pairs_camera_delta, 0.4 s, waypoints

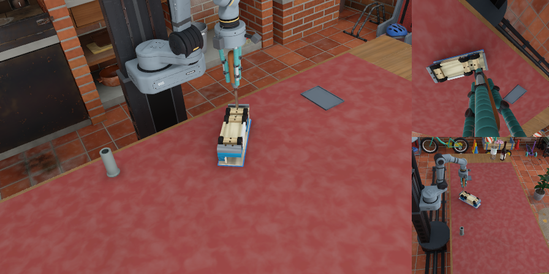R 101 -206 1336, 13 77 63, -30 -57 76, 32. Base. Camera 906, -13 -77 -63

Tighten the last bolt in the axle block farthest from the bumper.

position x=+0 y=+3 z=+2 rotation rx=-0.6 ry=+0.1 rz=+0.3 grip=-32 | base forward=+0 left=+0 turn_left=+0.0
